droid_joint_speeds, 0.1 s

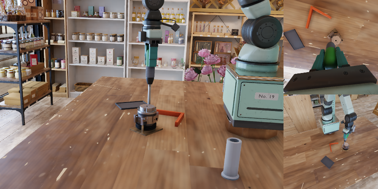R joints -7 23 5 118 -3 40 -10, 402 48 255, 0 0 -100, -40 92 0, 33. Camera 312 1167 430, 10 -96 -26, -99 -11 3

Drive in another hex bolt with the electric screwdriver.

[0.00, 0.00, 0.00, 0.00, 0.00, 0.00, 0.00, 0.75]
